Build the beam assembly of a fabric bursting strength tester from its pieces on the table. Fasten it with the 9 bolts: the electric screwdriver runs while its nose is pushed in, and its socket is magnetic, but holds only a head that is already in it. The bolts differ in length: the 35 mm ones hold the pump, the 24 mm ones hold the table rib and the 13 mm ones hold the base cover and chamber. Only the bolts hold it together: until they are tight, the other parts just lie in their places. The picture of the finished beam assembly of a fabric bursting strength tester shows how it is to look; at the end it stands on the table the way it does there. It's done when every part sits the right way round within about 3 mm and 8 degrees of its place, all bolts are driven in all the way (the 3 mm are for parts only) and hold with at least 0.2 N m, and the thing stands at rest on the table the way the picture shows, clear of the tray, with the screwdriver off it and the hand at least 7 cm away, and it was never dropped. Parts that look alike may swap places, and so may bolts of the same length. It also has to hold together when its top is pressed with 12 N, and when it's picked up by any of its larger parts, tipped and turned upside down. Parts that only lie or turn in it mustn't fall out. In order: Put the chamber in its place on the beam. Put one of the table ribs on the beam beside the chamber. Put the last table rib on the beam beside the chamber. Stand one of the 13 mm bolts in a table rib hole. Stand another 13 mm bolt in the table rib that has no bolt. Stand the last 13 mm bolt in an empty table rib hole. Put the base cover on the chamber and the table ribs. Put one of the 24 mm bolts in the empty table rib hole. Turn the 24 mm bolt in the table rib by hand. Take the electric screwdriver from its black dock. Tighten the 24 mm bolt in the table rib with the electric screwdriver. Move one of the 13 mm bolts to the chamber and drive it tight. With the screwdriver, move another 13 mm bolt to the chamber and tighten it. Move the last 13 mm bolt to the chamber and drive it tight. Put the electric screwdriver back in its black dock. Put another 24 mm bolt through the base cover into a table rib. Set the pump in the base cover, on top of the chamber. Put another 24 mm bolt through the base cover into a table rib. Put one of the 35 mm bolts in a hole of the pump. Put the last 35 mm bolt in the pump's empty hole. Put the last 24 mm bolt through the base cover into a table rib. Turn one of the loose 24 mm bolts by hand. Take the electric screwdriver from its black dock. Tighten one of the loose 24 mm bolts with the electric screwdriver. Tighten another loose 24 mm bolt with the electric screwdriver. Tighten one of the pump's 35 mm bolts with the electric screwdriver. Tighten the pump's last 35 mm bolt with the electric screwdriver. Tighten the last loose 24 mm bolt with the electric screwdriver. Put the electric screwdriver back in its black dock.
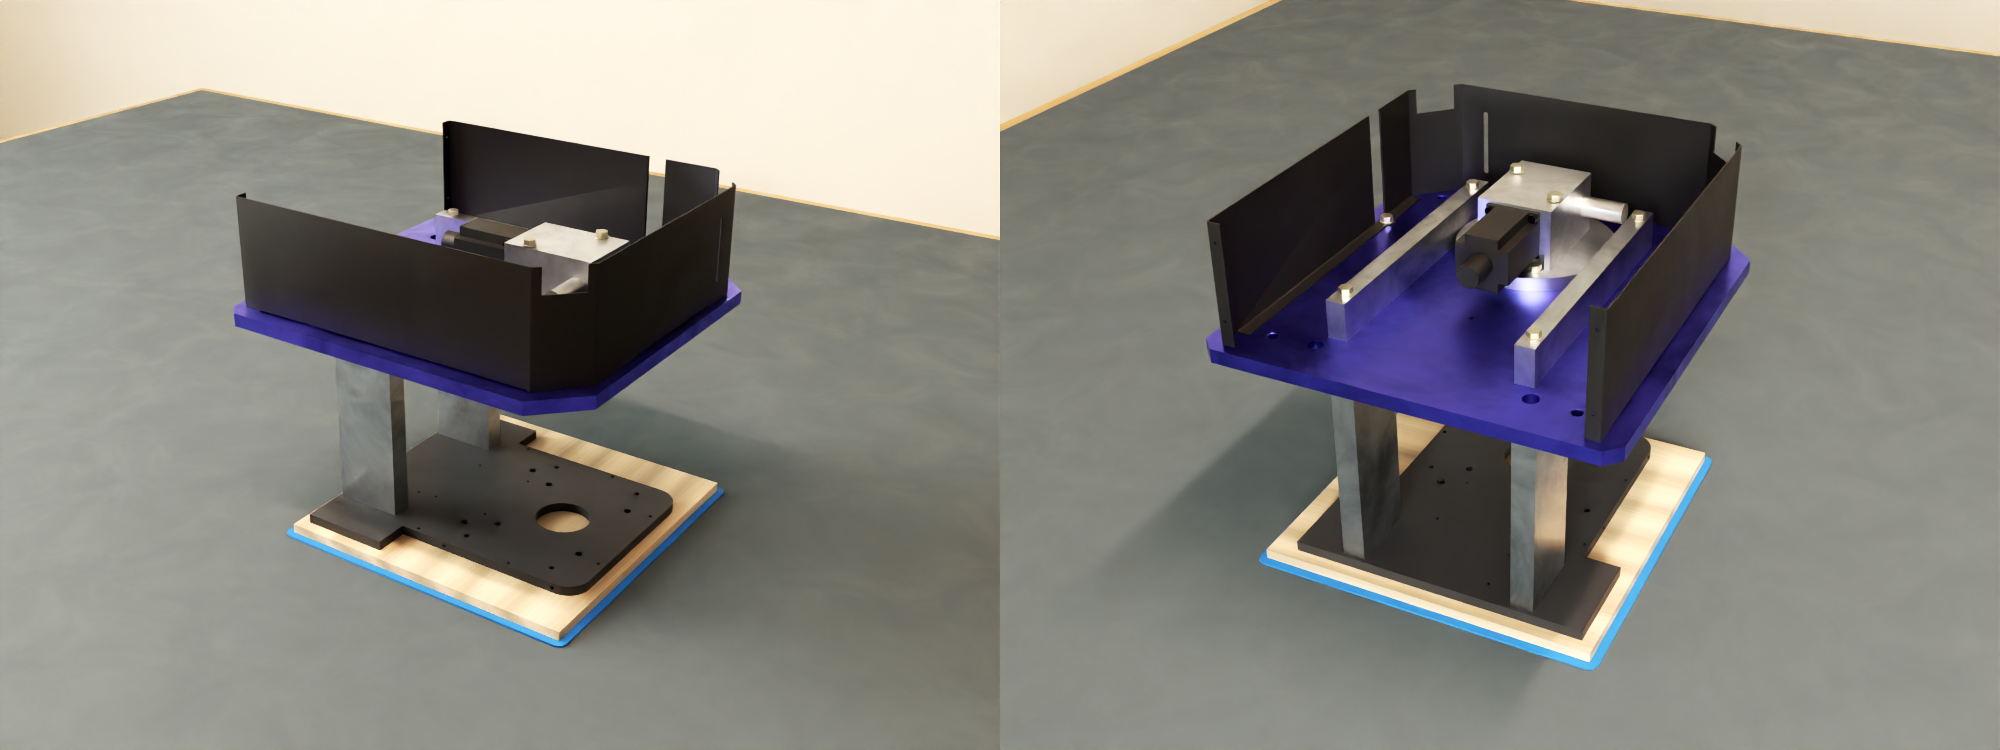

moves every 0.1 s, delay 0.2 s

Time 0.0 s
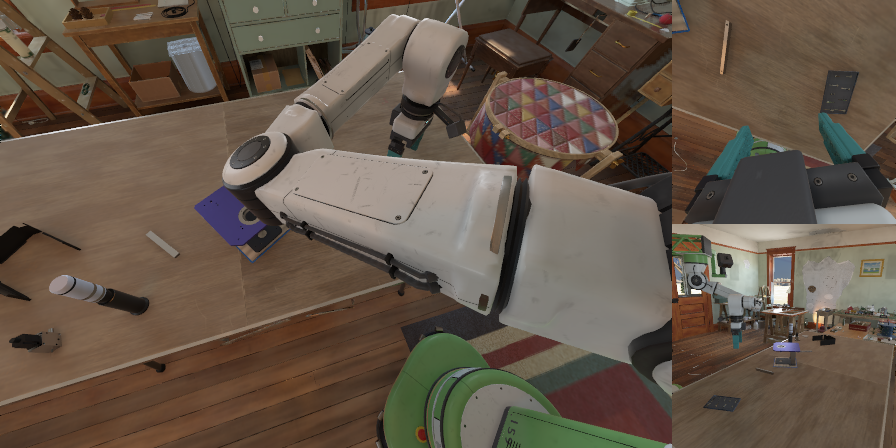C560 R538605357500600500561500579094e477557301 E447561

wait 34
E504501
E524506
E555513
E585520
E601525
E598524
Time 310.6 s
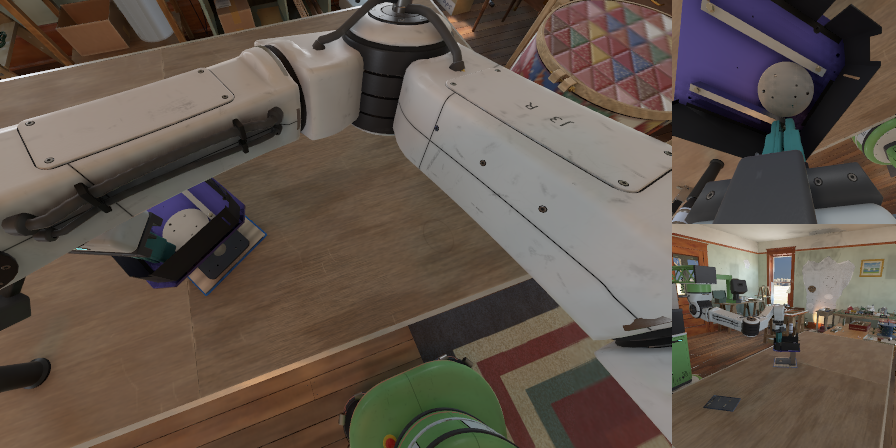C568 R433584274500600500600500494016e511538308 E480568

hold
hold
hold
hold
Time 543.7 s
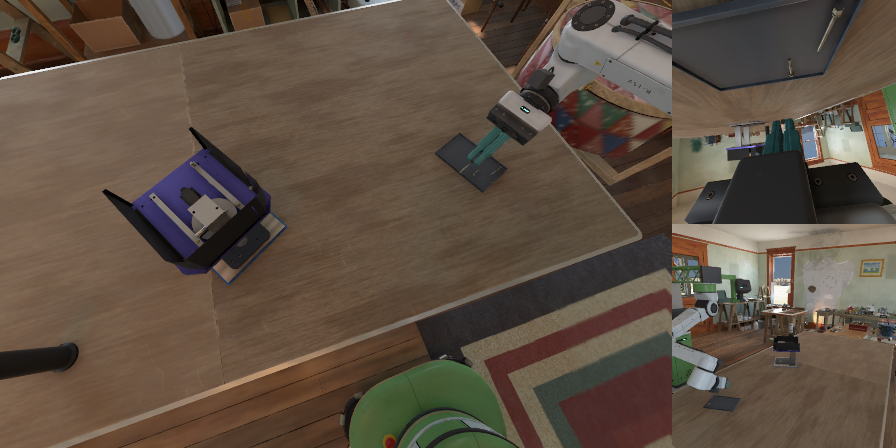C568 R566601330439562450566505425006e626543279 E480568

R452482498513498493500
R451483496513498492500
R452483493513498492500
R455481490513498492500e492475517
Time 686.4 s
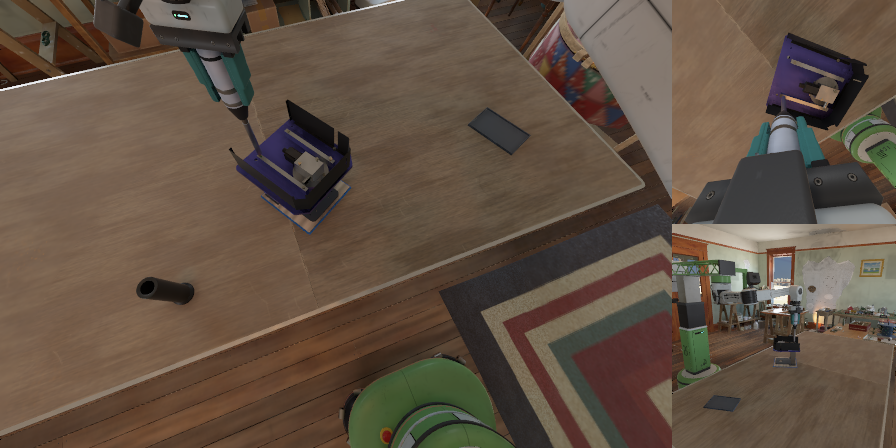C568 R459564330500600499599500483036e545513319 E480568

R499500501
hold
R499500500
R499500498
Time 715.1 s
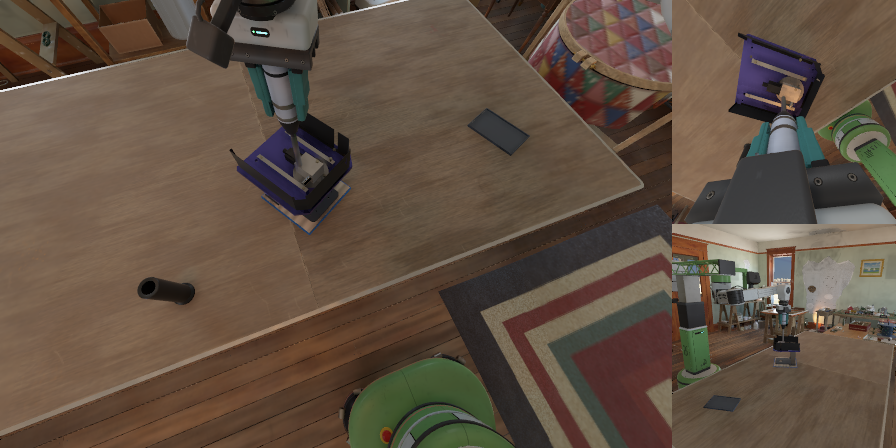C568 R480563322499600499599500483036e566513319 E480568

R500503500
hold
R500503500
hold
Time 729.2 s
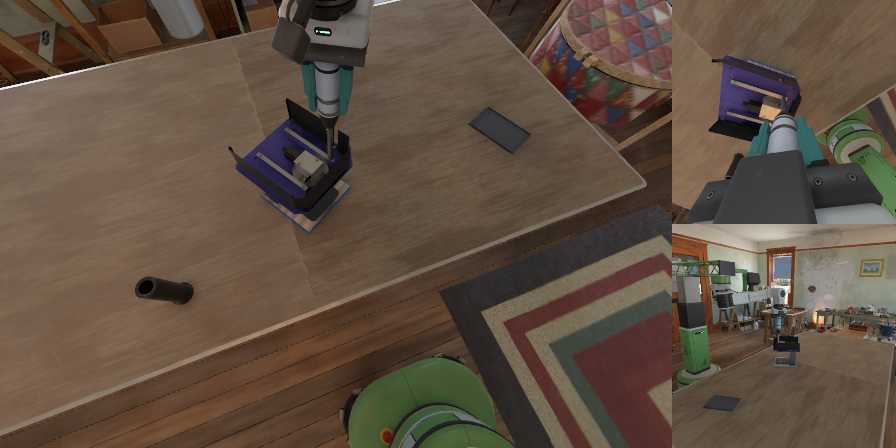C568 R495566328499600499599500483036e581516316 E480568

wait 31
R500502500
R500499500e499495500
R499493500
R497484498
R493473495500499500500
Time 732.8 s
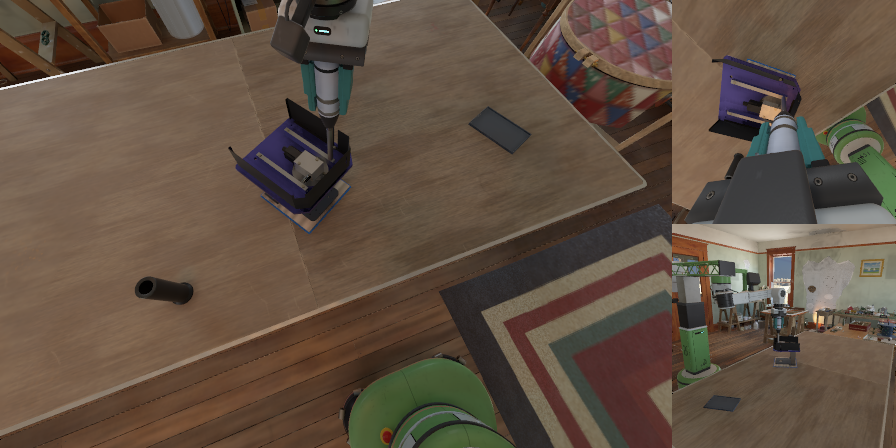C568 R495565328500600499599500483036e580514316 E480568

R481469488500497500500
R469473480500495500500
R462481473500493500500e463484506
R460489469500492500500
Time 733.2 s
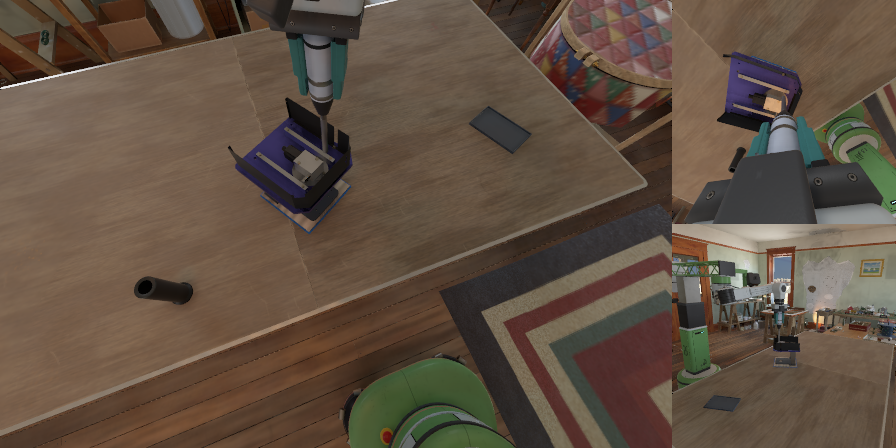C568 R487553323500600499599500487036e573507317 E480568

R460497467500492500500
R461503467500492500500
R461504467500492501500
R461505467500492501500e458499498
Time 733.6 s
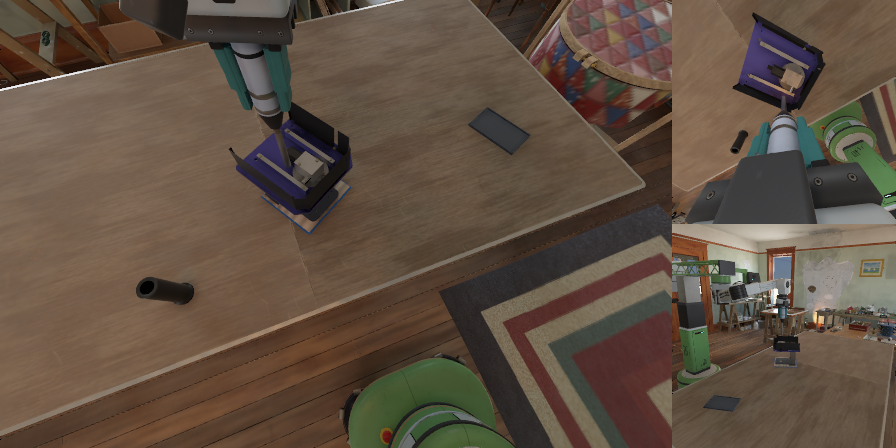C568 R472552311501600499600499497036e555506319 E480568

R460504468500492500500
R459503469500492500500
R458506469500492500500
R458509470500492501500e454503488
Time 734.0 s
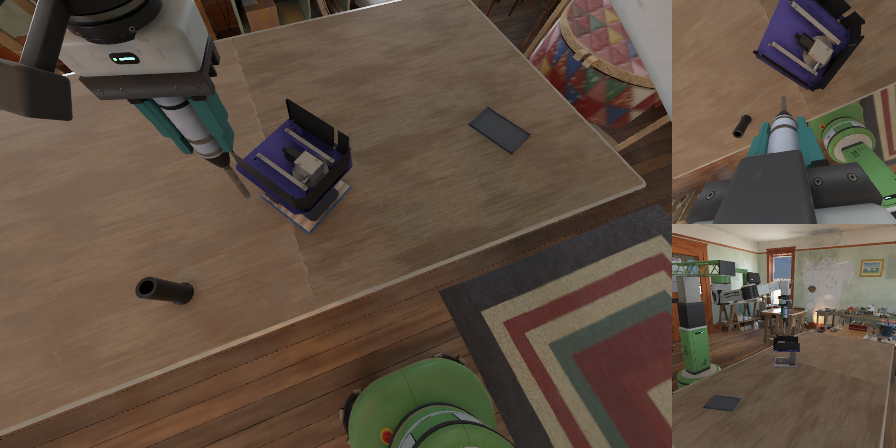C568 R455554297501600499600499509036e535506317 E480568

R458509470500492501500
R460507471500492501500
R460507470500492500500
R460509469501492500500e456504478
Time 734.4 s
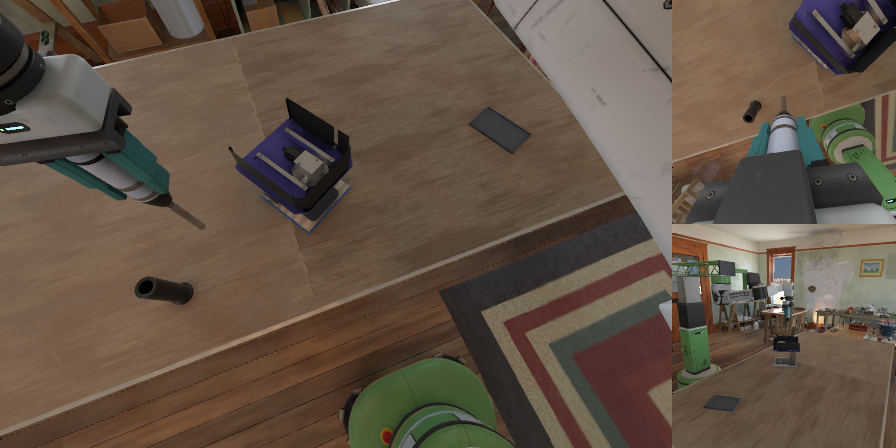C568 R437558284500600499598500521036e516508311 E480568

R461512469501493501500
R463514471500494501500
R471516478500496500500
R480515485e481507485
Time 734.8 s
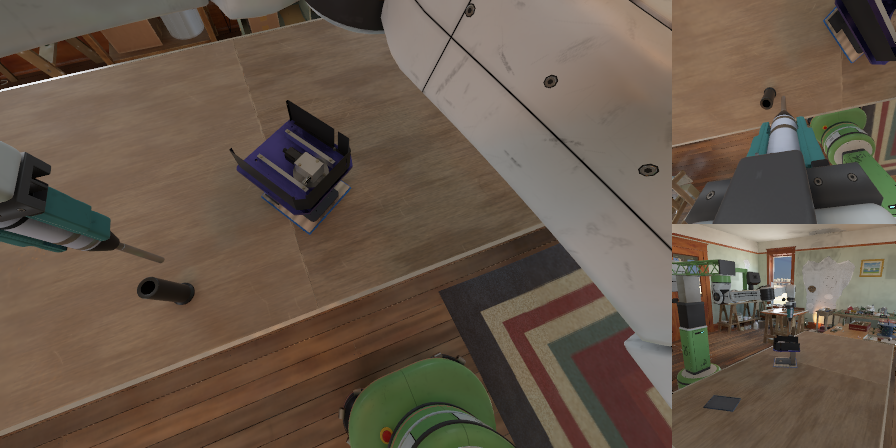C568 R420564271501600500595500532036e498512301 E480568

R490513492500499501500
R497509496
R500505498
R501503499
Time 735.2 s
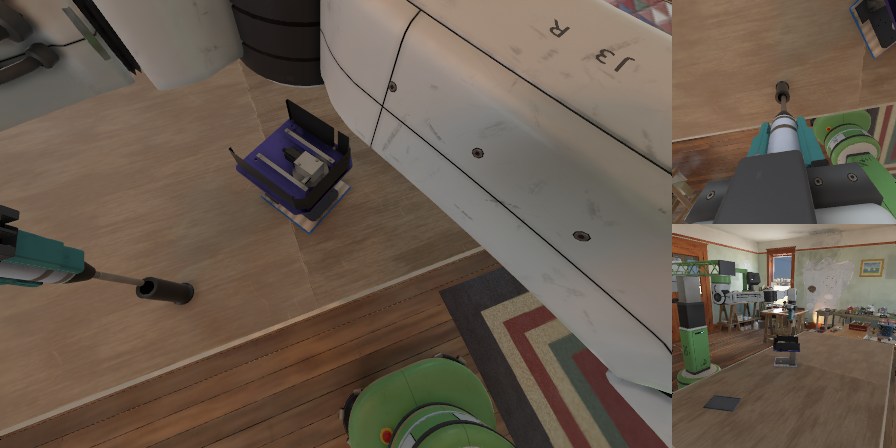C568 R412570265500600500594500535036e492515297 E480568

R501501499
hold
hold
hold
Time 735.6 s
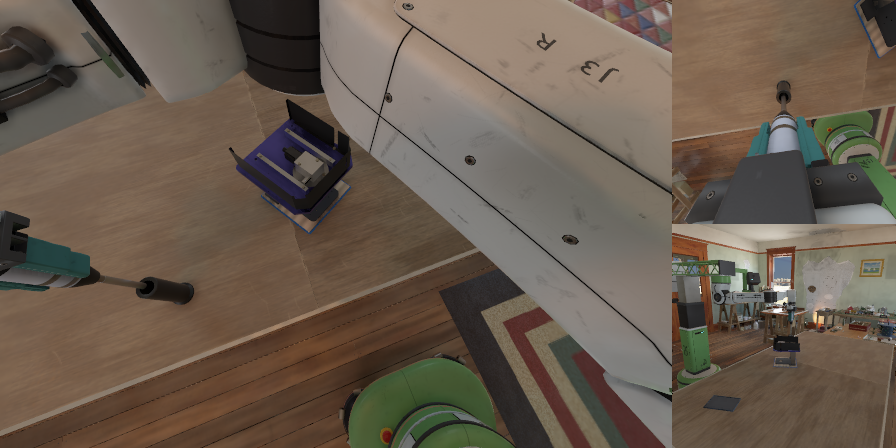C568 R413572264500600500594500535036e492515297 E480568

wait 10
R500501500
R501505500
R501510499
R501514499
R500519499e499508500
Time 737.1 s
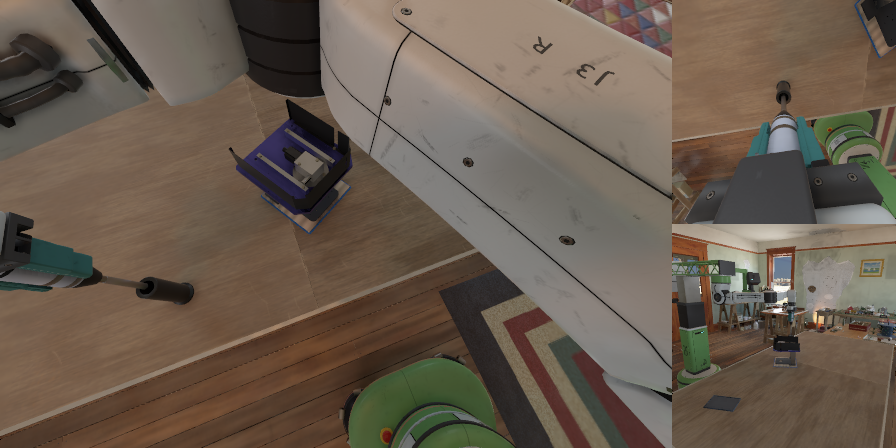C568 R413574264500600500594500535036e493517298 E480568

R500525499
R500528499
R500527499
R501526499
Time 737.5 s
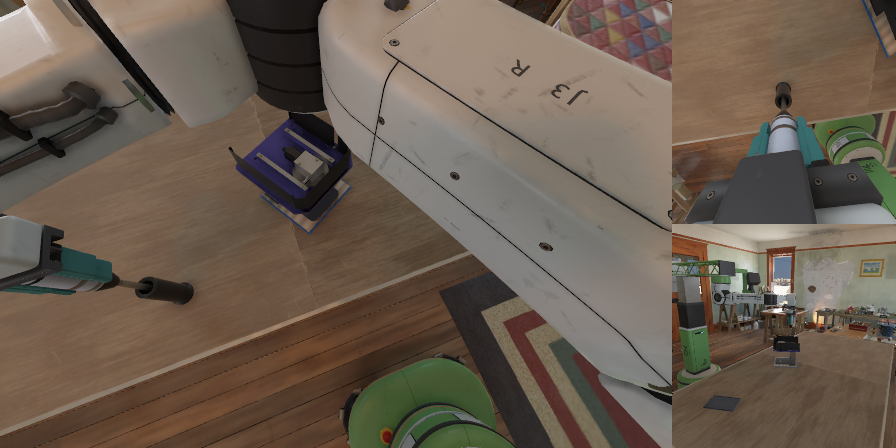C568 R413583264500600500594500535036e492522297 E480568

R501525500e500512499
R501521501
R500513501
R500508500
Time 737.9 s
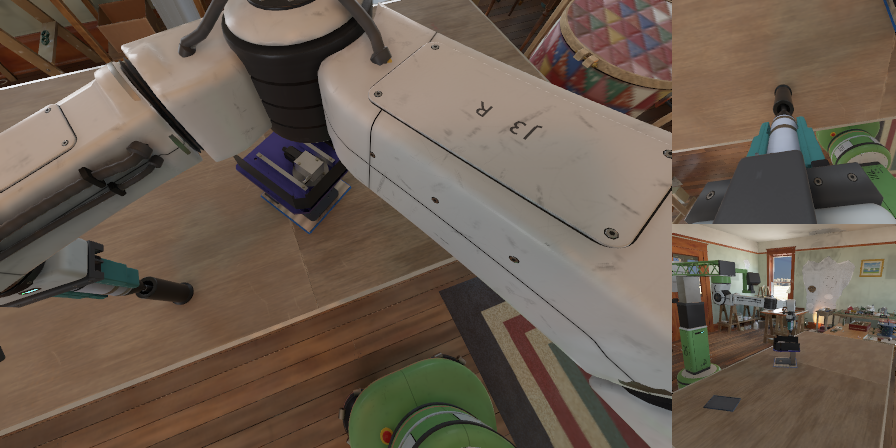C568 R413596264500600500594500535036e492528297 E480568

R500506500
R500504500
R499502500
hold
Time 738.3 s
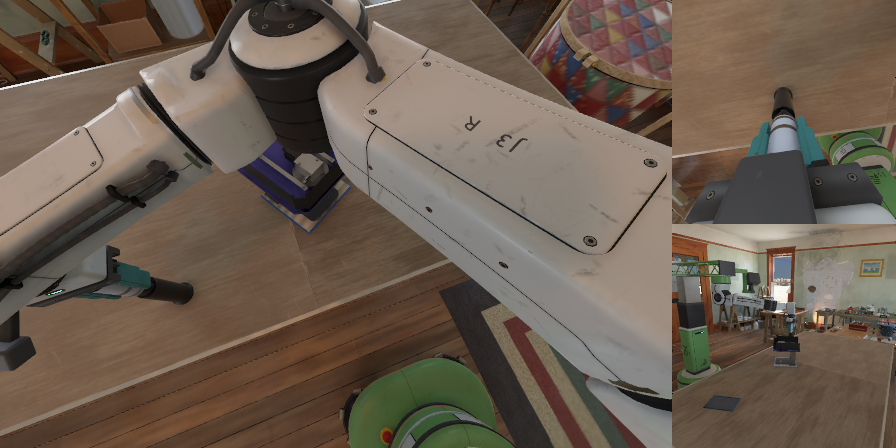C568 R413599264500600500594500535036e492530296 E480568

hold
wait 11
R500500500500500500528
hold
hold
